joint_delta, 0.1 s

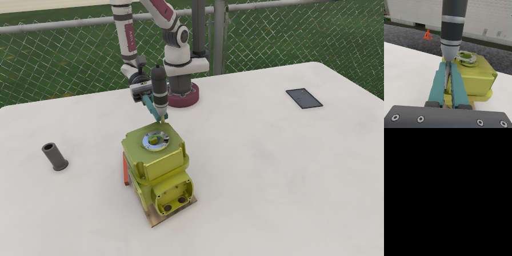R joints 48 34 142 86 95 -27, 394 -117 209, 95 27 -15, 28 -96 4, 9. Camera 866 -125 561, -74 15 -65, 22 97 -4

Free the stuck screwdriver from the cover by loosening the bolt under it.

R500500500499503499491
